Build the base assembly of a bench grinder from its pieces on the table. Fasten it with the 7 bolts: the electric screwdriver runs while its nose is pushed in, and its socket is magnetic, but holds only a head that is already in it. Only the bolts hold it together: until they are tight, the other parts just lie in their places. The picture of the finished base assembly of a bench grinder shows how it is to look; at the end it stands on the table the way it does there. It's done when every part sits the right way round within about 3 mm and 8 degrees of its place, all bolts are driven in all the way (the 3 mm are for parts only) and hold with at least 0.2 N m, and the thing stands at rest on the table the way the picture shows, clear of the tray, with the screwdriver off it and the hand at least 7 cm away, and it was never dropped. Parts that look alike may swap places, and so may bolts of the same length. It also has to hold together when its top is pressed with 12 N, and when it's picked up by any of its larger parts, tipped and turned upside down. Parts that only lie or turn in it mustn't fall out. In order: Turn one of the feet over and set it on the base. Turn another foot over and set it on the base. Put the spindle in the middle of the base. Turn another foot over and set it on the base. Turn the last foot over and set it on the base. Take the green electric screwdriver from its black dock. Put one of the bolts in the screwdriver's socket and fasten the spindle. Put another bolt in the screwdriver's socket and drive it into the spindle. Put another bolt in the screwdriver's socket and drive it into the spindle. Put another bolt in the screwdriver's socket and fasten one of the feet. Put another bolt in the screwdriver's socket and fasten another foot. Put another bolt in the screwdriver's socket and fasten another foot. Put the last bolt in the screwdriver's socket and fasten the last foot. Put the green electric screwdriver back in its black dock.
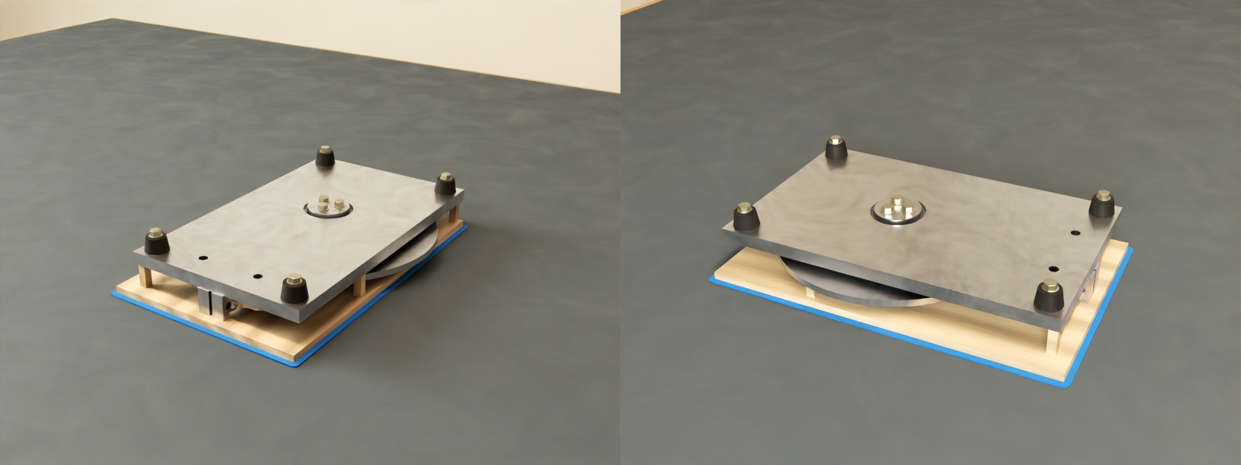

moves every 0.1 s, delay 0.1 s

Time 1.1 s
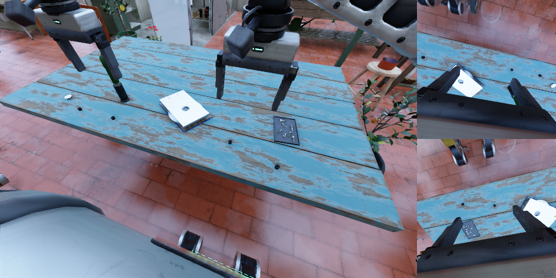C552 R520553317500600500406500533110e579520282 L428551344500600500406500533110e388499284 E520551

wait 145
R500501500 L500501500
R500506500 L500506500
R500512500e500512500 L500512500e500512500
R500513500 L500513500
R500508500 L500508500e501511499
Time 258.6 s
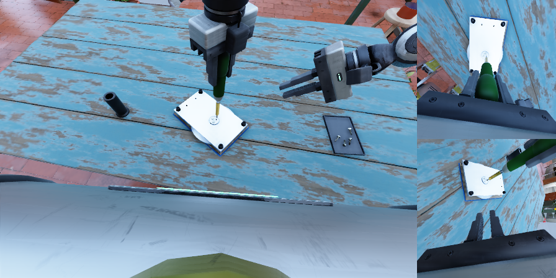C565 R550578322431570517440430539016e624544250 L506565319501600499578499562034e434504310 E504564

R530505496525468484500
R528506497524466484500
R527506496523465484500
R527507495522465485500
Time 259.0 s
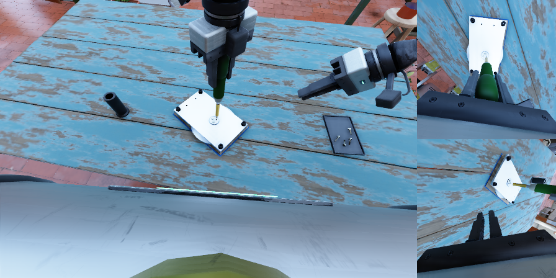C565 R563580320441579514420444479012e626541247 L506566319501600499578499562034e434505310 E504564

R528507495520464485500
R527508496519463485500
R527508495518462486500
R528509494516461486500
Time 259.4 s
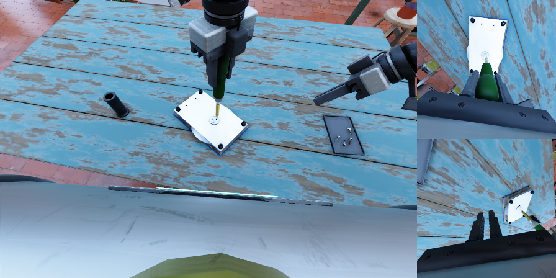C565 R575583318453587512438476425012e627539244 L506566319501600499578499562034e434505310 E504564

R528509495515461486500
R528510495514460487500
R529511495512459487500
R529511495511459487500
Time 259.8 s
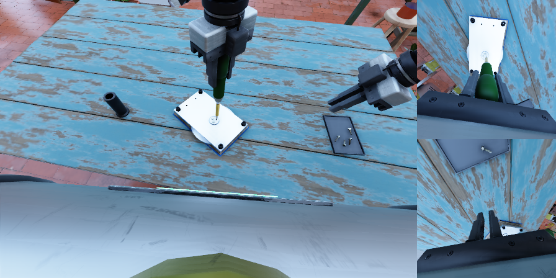C565 R587588316465593508489505401012e628537242 L506566319501600499578499562034e434505310 E504564

R529512496510459488500e501494497
R531512496508458488500
R532512496507458489500
R532514496505458489500
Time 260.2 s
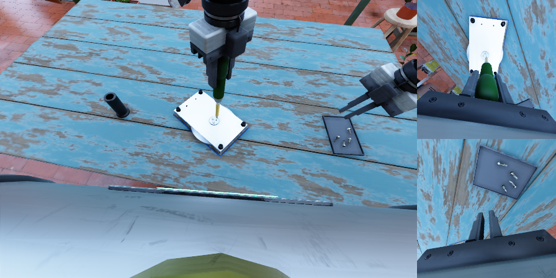C565 R600593314479598505551515415012e628536241 L506566319501600499578499562034e434505310 E504564

R535515496504457489500
R537518495502457490500
R532523496501461491500
R519528498500468493500
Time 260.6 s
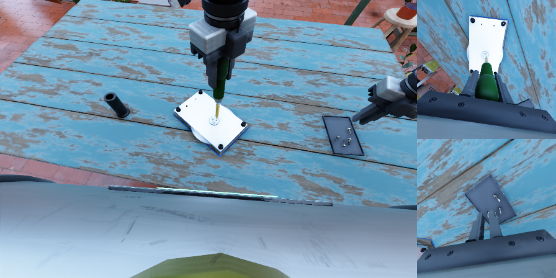C565 R615600312492600501593508464012e628536240 L506567319501600499578499562034e434505310 E504564

R509524499500479495500
R503516499500491497500
R500507499500498499500
hold
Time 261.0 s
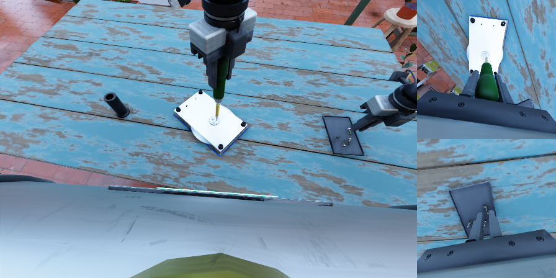C565 R621610311500600500600500496012e627539241 L506567319501600499578499562034e434505310 E504564

hold
R500500500
hold
hold
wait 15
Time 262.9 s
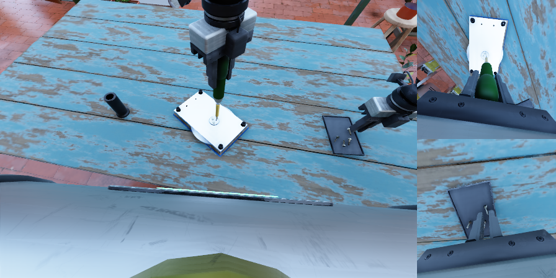C565 R621611311500600500600500496012e627539241 L506567319501600499578499562034e434505310 E504564

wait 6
L499500500
L499501500
L499503500
L499503500
L500503500
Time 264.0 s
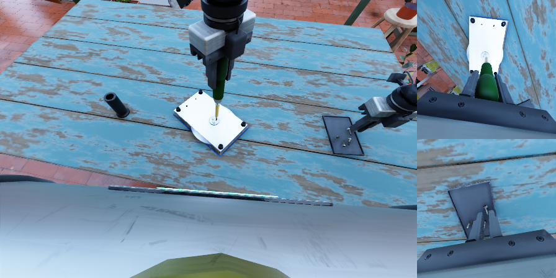C565 R621611311500600500600500496012e627539241 L505567319501600499578499562034e434505310 E504564

L500504500
L500504500
L500504499
L500504499
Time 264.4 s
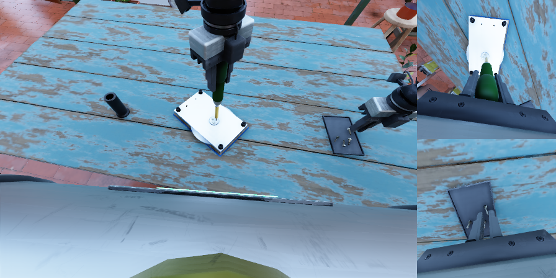C565 R621611311500600500600500496012e627539241 L505569319501600499578499562034e433506310 E504564

L500504500
L500503500
L500502500
L500502500
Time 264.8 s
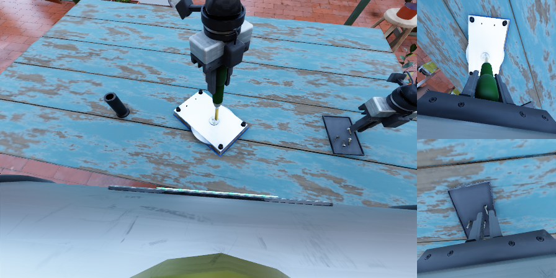C565 R621611311500600500600500496012e627539241 L505571319501600499578499562034e434507310 E504564

L500502500
L500503500
L500499500
hold
hold
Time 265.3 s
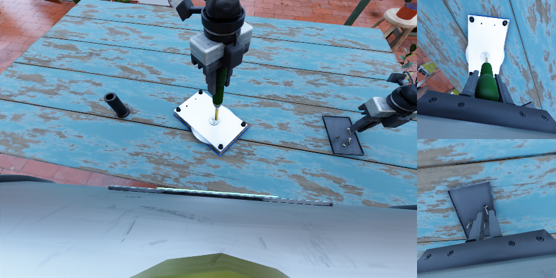C565 R621611311500600500600500496012e627539241 L505572319501600499578499562034e434508310 E504564

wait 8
L500500500
R500502500 L500501500
R500504499500501500500 L500503500
R500505499500502500500 L500505499
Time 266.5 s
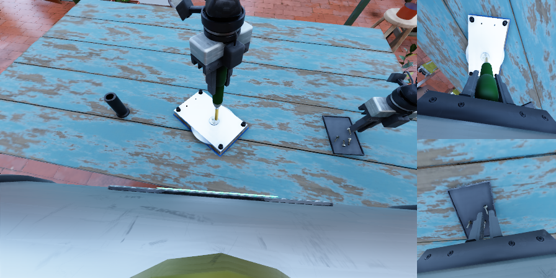C565 R621611311500600500600500496012e627540241 L505572319501600499578499562034e434508311 E504564

R501505499500502500500 L500506499
R501505499 L500505500
R500505500500501500500
R500505500500502500500 L500504500
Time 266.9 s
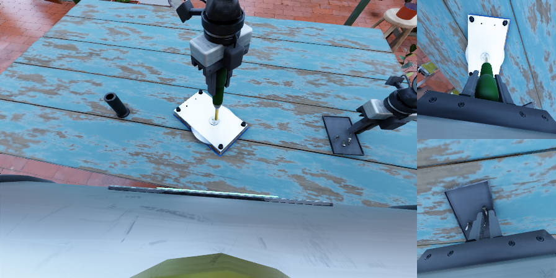C565 R621613311500600500600500493012e627540241 L505573319501600500578499562034e434508311 E504564

R500504500
R500504500
R500505500 L500504500
R500505500 L500505500
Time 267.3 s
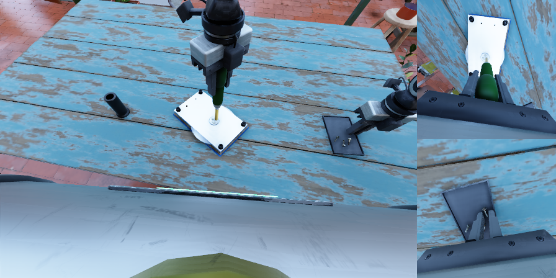C565 R621615311500600500600500492012e627541242 L505573319501600500578499562034e434508311 E504564

R500504500
L500504499
R500501501
hold
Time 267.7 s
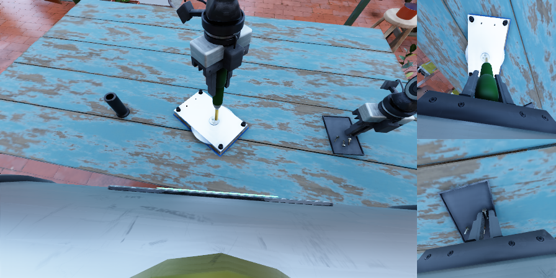C565 R621616311500600500600500492012e627541242 L506573319501600500578499562034e434509311 E504564

L501504500
R500500500500500500488
hold
L500504499
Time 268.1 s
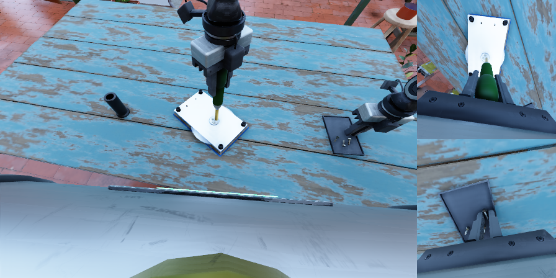C565 R621616311500600500600500492004e627541242 L506573319501600500578500562034e434509311 E504564

hold
hold
L500504500
hold
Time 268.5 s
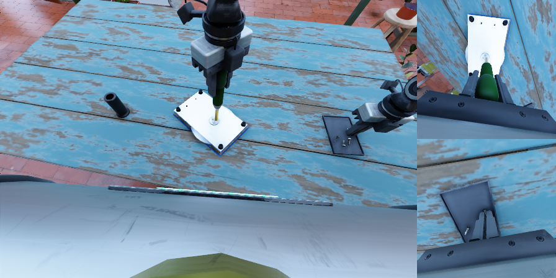C565 R621616311500600500600500492003e627541242 L506573319501600500578499562034e434509311 E504564

hold
L501504500
hold
L500504500
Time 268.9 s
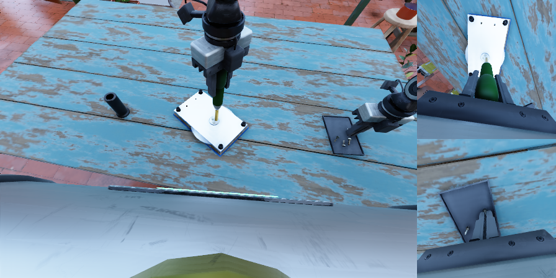C565 R621616311500600500600500492003e627541242 L506574319501600500578500562034e434509311 E504564

hold
L500504500
hold
L500504500
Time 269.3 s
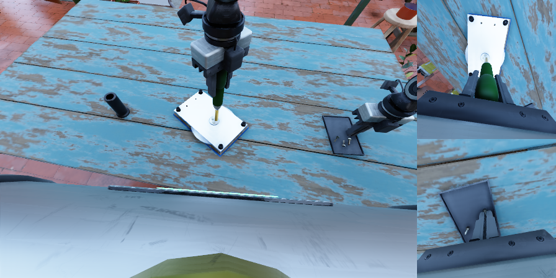C565 R621616311500600500600500492003e627541242 L506574319501600499578500562034e434509311 E504564

L500504500
L500505500
hold
hold
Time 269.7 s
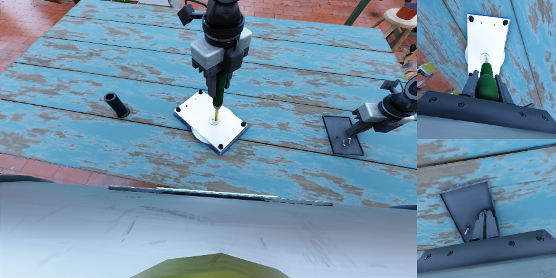C565 R621616311500600500600500492003e627541242 L506574319501600499577500563034e434509311 E504564

hold
hold
L499504500
hold
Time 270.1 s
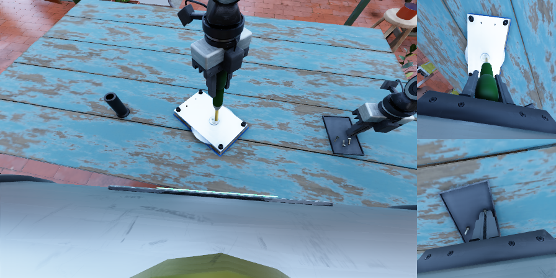C565 R621616311500600500600500492003e627541242 L506574319501600499578500562034e434509311 E504564

hold
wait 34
L500503500
R500496500 L500500500
R500489500500502501500 L500494500500501499500
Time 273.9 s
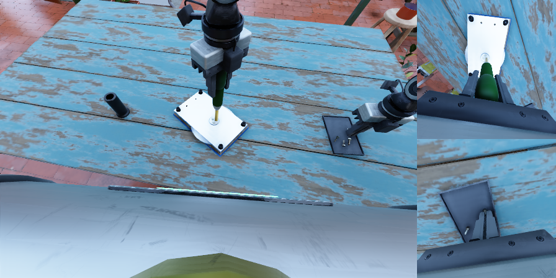C565 R621616311500600500600500492003e627541242 L506574319501600499578499562034e434509311 E504564

R499477500501510502500 L500482500499506497500
R493469501501521505500 L500468502499513494500
R480469504500532507500 L498456506500522489500e480490494
R468474506498539509500 L496452511500529486500
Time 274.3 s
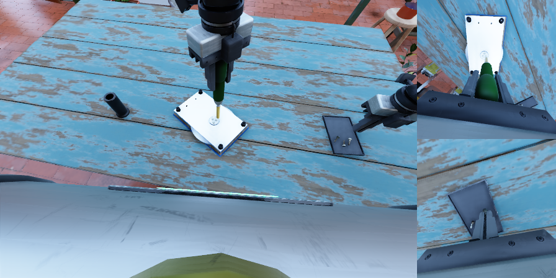C565 R620607311496600502597504476003e628537240 L505567319506600498584496555034e431507310 E504564

R464479505497542510500 L493452516501532484500
R466483504496542511500 L491457518503531484500
R467485505495542512500 L489467519504524487500
R468486506494542512500 L489478517503517491500e489501496
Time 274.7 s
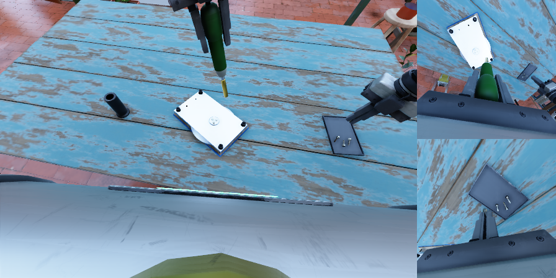C565 R604597313482598504558514420003e628537241 L502545326529596492596472508034e419508307 E504564

R469486506492542512500 L493488512502509495500
R469487506490541512500 L496494507501504498500
R470488505489541513500 L498497503
R470488504487540513500 L499499501500500499500
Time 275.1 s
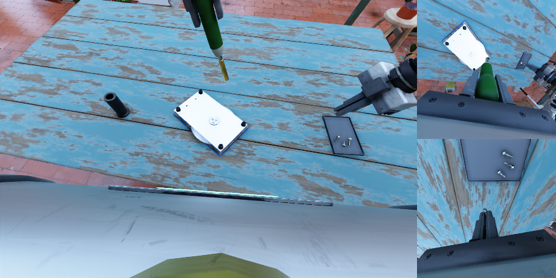C565 R592591316470595507505509401003e628538242 L499540331533594491594466496034e418507306 E504564

R471489504486539513500
R472490504485539513500 L500500500
R473491504483539514500e499500503
R473491504482538515500
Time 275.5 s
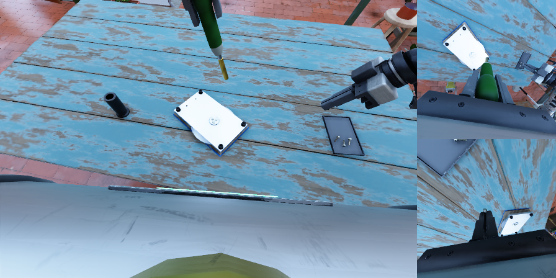C565 R579587317457590510449485415003e627540244 L499540331534594491594465496034e417508306 E504564

R472492504481537515500
R471493504480536515500
R471493505478535515500
R471493504477534516500
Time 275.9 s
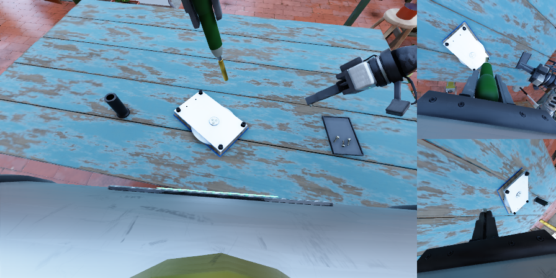C565 R565583319443581514420448470003e626543246 L499541331534594491594465496034e417508306 E504564

R471493504476533516500
R470494504475532516500
R470494505474531516500
R469495505472530517500
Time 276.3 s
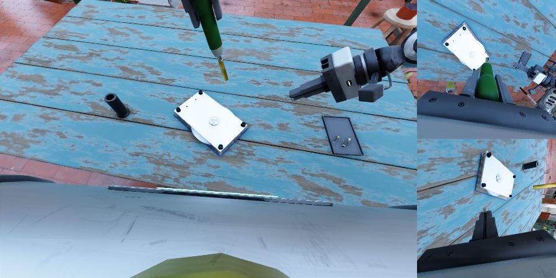C565 R552580321432572516435431531003e624547249 L499541331534594491594465496034e417508306 E504564

R469495506471529517500
R468495506471528517500
R465495505470527517500e493509513
R461495505469526517500
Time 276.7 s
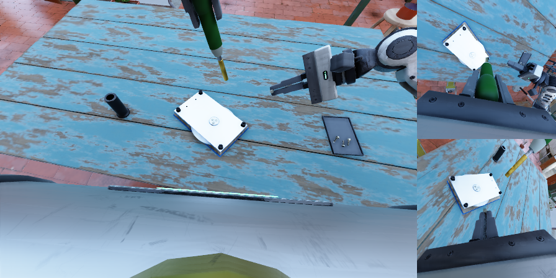C565 R538578324423561519475444579003e620551255 L499541331534594491594465496034e417508306 E504564

R459496506468524518500
R458500506469522517500
R462507507474517514500
R469511507481512510500
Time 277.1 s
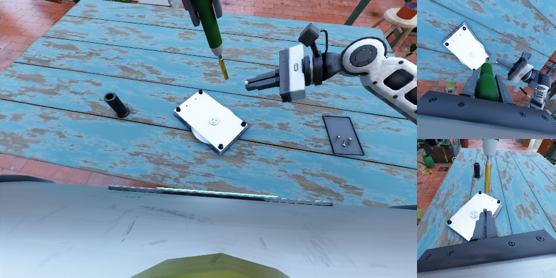C565 R520577326415549520515486598003e614558262 L499540331534594491594465496034e417508306 E504564

R480509505490506506500
R490504502497502502500
hold
R499500500
